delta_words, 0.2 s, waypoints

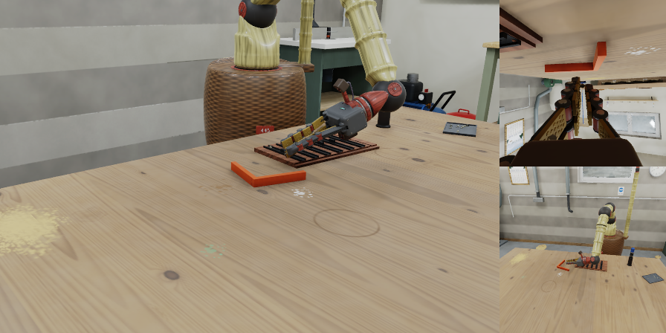R 102 318 1091, -85 38 -36, 39 0 -92, 7. Base. Camera 389, 0 32 95, 100 -2 0

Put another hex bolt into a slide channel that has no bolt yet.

R right 30 down 3 away 91 tipaway 8 cw 1 tipright 19 B500500500
